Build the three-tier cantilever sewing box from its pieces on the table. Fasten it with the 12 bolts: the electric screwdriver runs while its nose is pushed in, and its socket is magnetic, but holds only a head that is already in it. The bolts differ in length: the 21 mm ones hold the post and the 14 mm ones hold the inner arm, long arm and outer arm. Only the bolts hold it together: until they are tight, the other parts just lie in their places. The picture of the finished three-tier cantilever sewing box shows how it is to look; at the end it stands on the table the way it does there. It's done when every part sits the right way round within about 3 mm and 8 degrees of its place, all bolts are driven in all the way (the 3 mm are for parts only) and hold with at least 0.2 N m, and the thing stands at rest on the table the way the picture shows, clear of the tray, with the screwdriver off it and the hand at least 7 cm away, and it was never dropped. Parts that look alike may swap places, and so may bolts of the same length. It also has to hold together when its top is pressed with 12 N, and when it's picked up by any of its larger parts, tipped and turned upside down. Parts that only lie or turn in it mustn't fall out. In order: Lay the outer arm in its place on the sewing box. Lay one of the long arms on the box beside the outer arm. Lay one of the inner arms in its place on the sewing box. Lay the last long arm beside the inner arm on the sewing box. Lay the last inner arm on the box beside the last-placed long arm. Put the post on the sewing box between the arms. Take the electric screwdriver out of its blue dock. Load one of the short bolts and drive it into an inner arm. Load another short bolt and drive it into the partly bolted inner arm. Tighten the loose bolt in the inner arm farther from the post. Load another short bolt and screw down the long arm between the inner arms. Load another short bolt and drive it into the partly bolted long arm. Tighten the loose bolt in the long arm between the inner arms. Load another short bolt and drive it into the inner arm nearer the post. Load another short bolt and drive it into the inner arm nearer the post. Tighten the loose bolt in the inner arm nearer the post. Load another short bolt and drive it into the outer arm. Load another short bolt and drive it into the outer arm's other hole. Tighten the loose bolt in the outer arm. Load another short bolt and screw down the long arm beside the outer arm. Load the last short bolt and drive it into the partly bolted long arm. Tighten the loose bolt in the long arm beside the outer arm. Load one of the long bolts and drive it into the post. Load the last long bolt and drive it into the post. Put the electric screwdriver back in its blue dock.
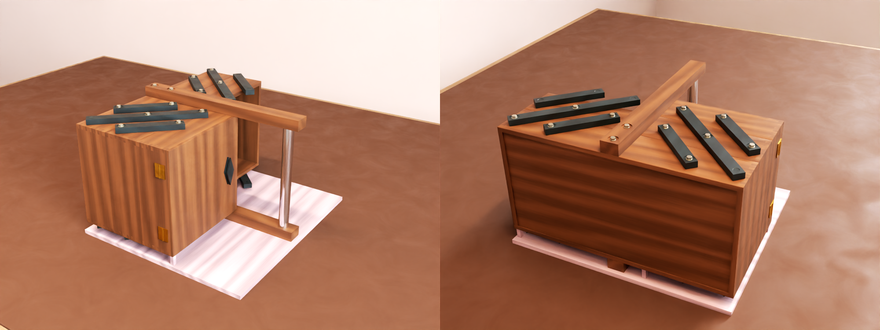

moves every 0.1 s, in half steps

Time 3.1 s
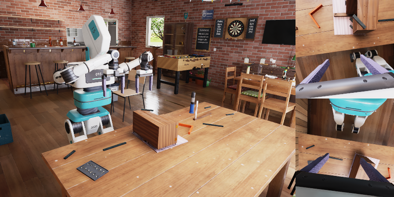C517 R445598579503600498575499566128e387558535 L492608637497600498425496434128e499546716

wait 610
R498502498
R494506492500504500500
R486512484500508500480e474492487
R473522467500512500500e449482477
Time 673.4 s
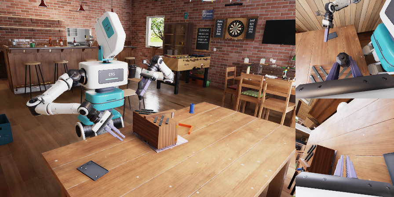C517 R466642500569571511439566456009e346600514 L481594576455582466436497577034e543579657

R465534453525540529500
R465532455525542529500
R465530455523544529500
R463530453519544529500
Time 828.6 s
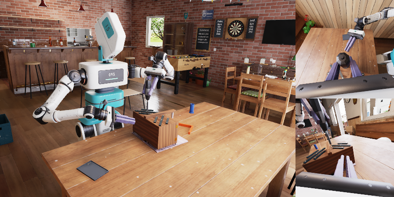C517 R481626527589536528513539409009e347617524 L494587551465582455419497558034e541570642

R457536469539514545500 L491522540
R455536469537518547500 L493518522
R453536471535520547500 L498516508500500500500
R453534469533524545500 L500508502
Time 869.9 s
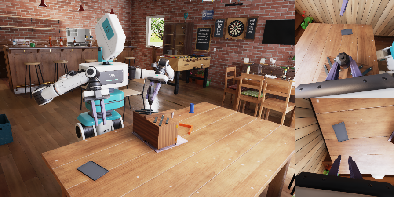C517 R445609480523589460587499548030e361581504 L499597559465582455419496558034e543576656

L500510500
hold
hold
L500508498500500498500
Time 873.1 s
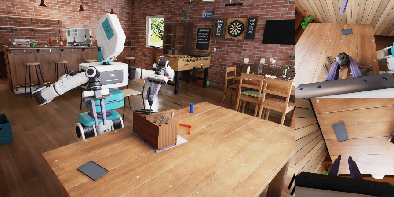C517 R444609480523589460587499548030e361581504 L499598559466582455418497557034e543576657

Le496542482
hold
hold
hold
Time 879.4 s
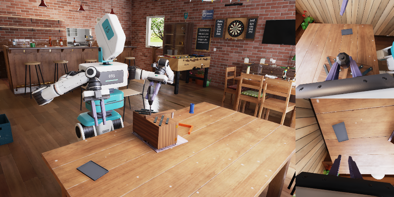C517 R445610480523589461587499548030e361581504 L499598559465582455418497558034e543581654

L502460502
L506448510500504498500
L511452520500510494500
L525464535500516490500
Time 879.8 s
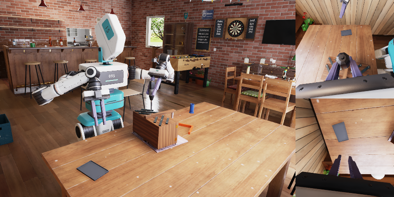C517 R445609480523589461587499548030e361581504 L501589562466583457421499561034e543576652

R500500500 L541480555502524484500
L550494571505532480500
L554500579505536480500
L556504584507540480500e499482552
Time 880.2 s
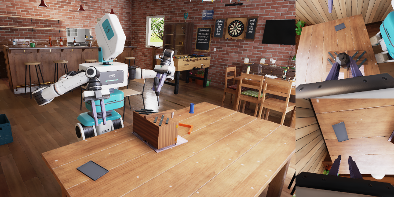C517 R445609480523589461587499548030e361581504 L511587577468589466436507577034e543574659

Re500498500 L560508586507540480500e496472560
L562508586507540480500e494470560
Re504506500 L560506584508540482500e491474554
L560504582508542484500e491472548
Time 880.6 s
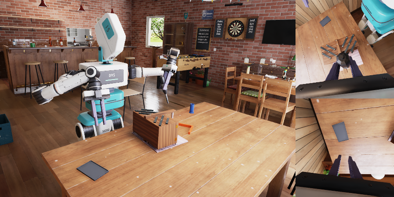C517 R445609480523589460587499548030e361580504 L524589596473594480464509593034e542568672

L560508584508542484500e489482546
L558510586506542486500e487484546
L556514588508542488500e483478550
L556516586508542490500e479466551
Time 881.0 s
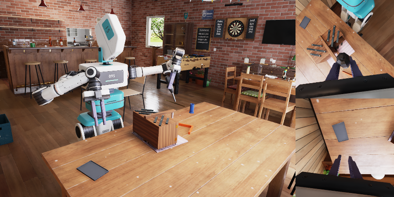C517 R445609480523589461587499548030e361581504 L538592616478597493496506600034e539564683

L558516582508542490500e477462547
L558518580508540490500e479466539
L558518580510542492500e479470531
L560520582512544494500e481472524
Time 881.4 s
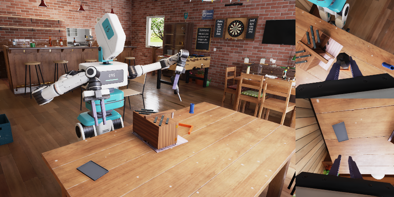C517 R445609480523589460587499548030e361581504 L552597635483598505527500596034e534557692

L562518582512544494500e483476520
L562518582512544496500e486480516
L562518584512544496500e490488514
L560516586514544498500e492492512
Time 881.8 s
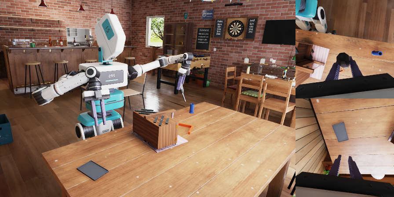C517 R445609480523589461587499548030e361581504 L566601653488598518557492582034e531554696

L560514586514542500500
L560516582516542500500e498504504
L562516582516544502500
L562512584516544502500
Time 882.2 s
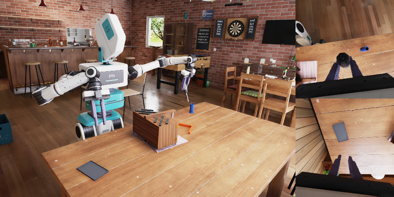C517 R445609480523589461587499548030e361581504 L581605672494595530580486559034e531554697

L560512584516542504500e506522502
L560514582518542506500
L562514582518542508500e508522494
L564512582518542508500
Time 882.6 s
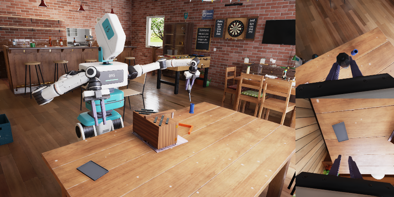C517 R445609480523589460587499548030e361581504 L595609689499591542595487529034e532559697

L564514582520540509500e510522488
L562514578520538509500
L556520572518534510500e510518486
L548520559514530508500
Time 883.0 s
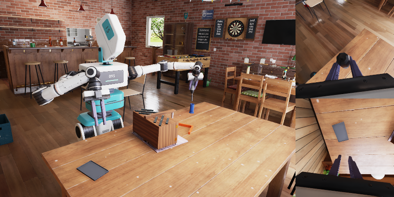C517 R445609480523589461587499548030e361581504 L608613706504585552600494501034e534563695

L533524543512522506500
L519522523508514502500
L510516508
L504510502
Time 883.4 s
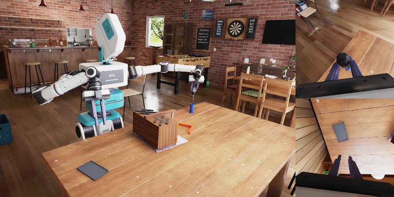C517 R445609480523589461587499548030e361581504 L613619712507582556599498490034e535565694

L502504498
hold
hold
hold
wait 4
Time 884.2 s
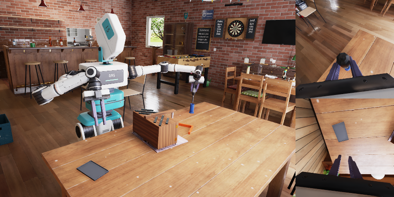C517 R445609480523589460587499548030e361581504 L613619712508582556599498490034e535565694

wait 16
L500500500
L500504500
L500512498
L500522498
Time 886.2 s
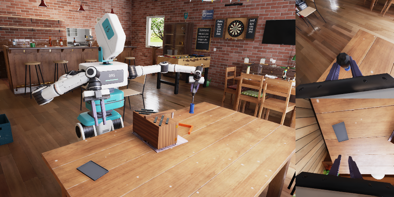C517 R445609480523589460587499548030e361581504 L613621712508582556599497490034e535565694

L502530500
L502538500
L500544498
L498548498
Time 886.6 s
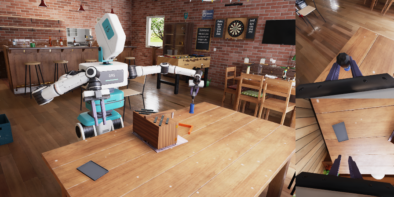C517 R445609480523589460587499548030e361581504 L614630712508582557599498490034e535567693

L500546498
L500542500
L500534498
L500526500
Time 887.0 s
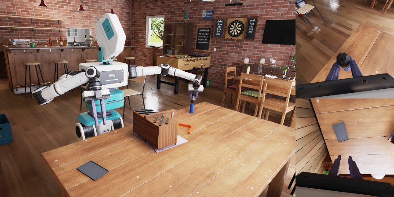C517 R445609480523589460587499548030e361581504 L614640712508582556599498490034e536569692

L498518500
L498512500
L500508498
L500504498
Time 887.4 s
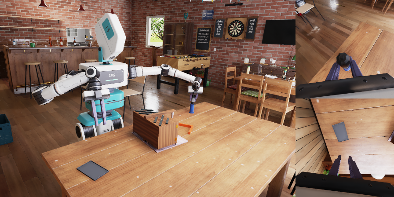C517 R445609480523589460587499548030e361581504 L614643712508582557599498490034e537570691

L500502496
hold
hold
hold
Le496532510
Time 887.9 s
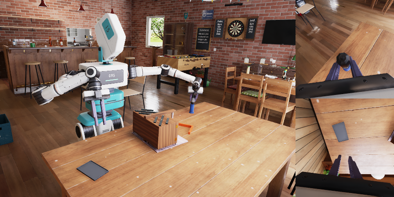C517 R445609480523589460587499548030e361581504 L614643713508582557599497490034e537570691

Re500502500
hold
hold
L500502496498500500514
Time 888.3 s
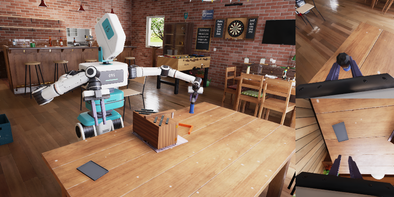C517 R445609480523589460587499548030e361581504 L614643713508582557599497490034e536573691

hold
L500502496498500502528
hold
hold
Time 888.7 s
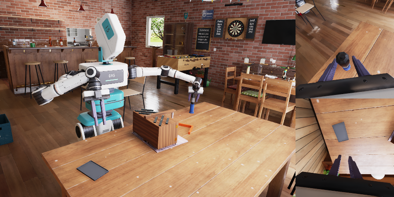C517 R445609480523589461587499548030e361581504 L614644712507582556599498490062e537573691

hold
L500498500
L500496498
L500488494
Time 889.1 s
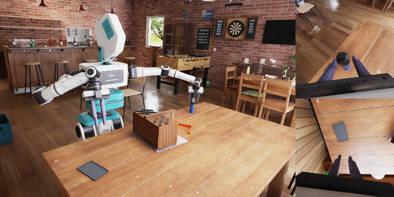C517 R445609480523589461587499548030e361581504 L614643712507582556599498490062e537573691

L500474488
L499458480
L499440472
L499430468
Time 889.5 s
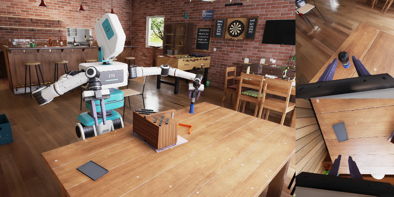C517 R445609480523589460587499548030e361581504 L614634708507583556599498490062e536570691

L499428468
L499438474
L497454480
L498474488502500500500
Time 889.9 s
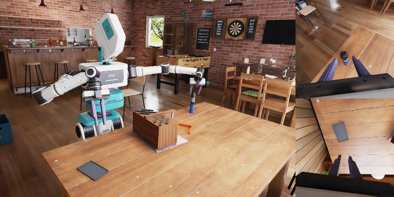C517 R445609480523589460587499548030e361581504 L613621702507583556599498490062e537567689

L500490494
L500498498
hold
hold
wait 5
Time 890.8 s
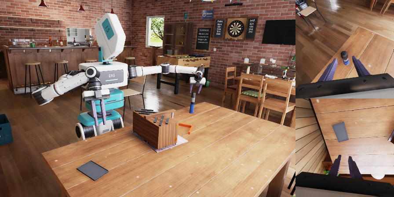C517 R445609480523589461587499548030e361581504 L613620701507582556599498490062e537567689

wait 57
R502500504
R506500512502502500500
R511500526504502502527e512484496
R521498545506502502500e518468494
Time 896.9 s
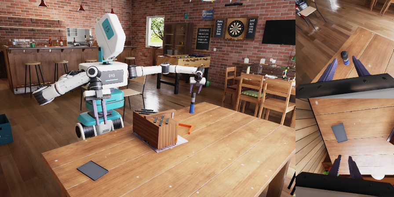C517 R446610483522590462588499548030e363580504 L613620701508582556599498490062e537567689

R528494561508504502540e530458495
R536496573510506504540e542452495
R542498581510506504540e550444497 Le498500502
R544502585512506504540e554442501
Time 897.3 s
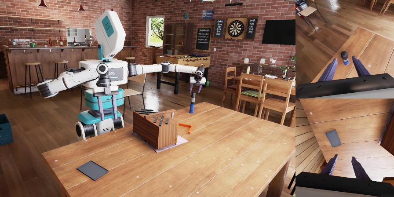C517 R453609498518592466590498544068e371569503 L613620701508582556599497490062e537565689

R542498585512506504540e560450506 Le498512502
R542494587512506504540e566454510
R542498589512506504521e568458514
R542496587512506504500 Le500496502
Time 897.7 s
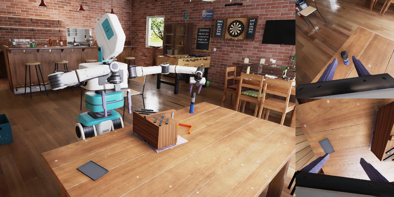C517 R462609517513595473592498539128e385559505 L613620701508582556599498490062e537567689

R540492583512506504500e563462520
R532498573510506504500 Le498496500
R525500555508504502500
R519494537506502500500
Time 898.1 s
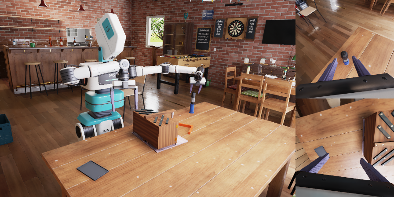C517 R470607533509597479594499535128e398553509 L613620701508582556599498490062e537566689

R509498520
R504498508
R500500502500500500500
R500500500
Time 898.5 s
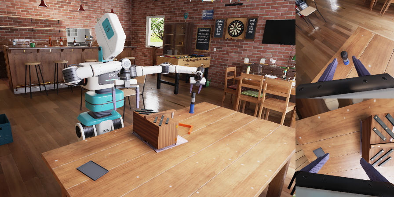C517 R471607536509598481594499534128e400553510 L613620701508582556599498490062e537566689

hold
hold
hold
hold
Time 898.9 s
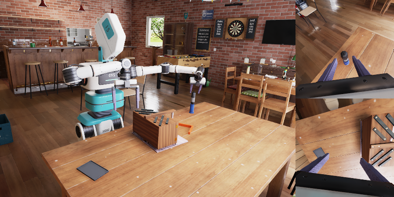C517 R471607536509598480594499534128e400553510 L613620701507582556599498490062e537566689

hold
hold
hold
hold
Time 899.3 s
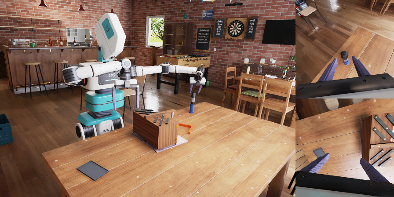C517 R471607536509598480594499534128e400553510 L613620701507582556599498490062e537566689

done
